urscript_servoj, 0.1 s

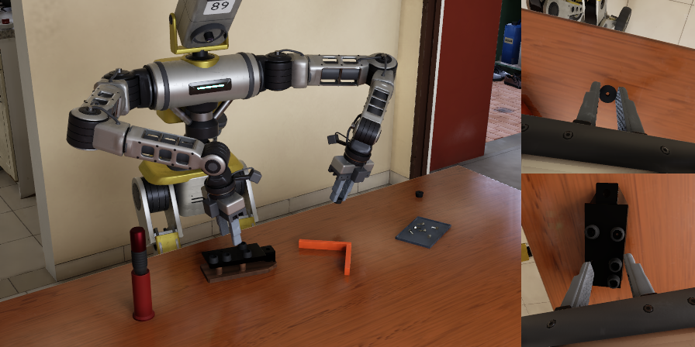R joints 91 32 -102 94 -79 71 -41, 443 -86 105, -9 19 -98, 98 19 -6, 42. L joints 87 77 -107 118 -80 77 -133, 295 291 71, -26 -21 -94, -18 97 -17, 22. Torso joints 371. Base. Camera 1903 -668 916, -84 38 -39, 41 91 0
servoj([1.5949, 0.5644, -1.7857, 1.6480, -1.3853, 1.2451, -0.7205]) # right
rq_move(158) # right
servoj([1.5195, 1.3418, -1.8645, 2.0655, -1.3985, 1.3417, -2.3227]) # left
rq_move(203) # left
set_torso([0.371])
set_base([0.000, 0.000, 0.0000])

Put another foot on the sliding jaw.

servoj([1.4886, 0.6365, -1.6680, 1.5835, -1.1884, 1.2095, -0.9512]) # right
servoj([1.5118, 1.3370, -1.7996, 2.0682, -1.2514, 1.2433, -2.3611]) # left
rq_move(213) # left
set_base([0.000, 0.000, 0.0002])
